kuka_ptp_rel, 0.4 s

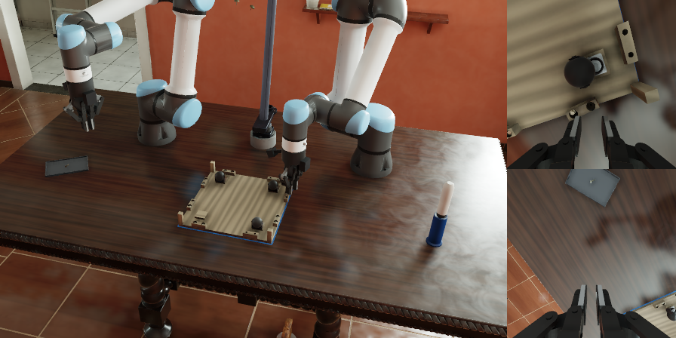R joints -23 -14 113 99 90 -83, 465 -449 276, 0 0 -100, -87 50 0, 11. L joints 20 -4 141 137 90 89, 332 176 60, 0 0 -100, -93 36 0, 26. Camera 1724 401 1075, -80 -20 -56, -25 97 1

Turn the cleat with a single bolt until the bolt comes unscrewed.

L: PTP_REL {A1 0.56, A2 0.81, A3 -0.63, A4 0.03, A5 0.00, A6 -15.58}
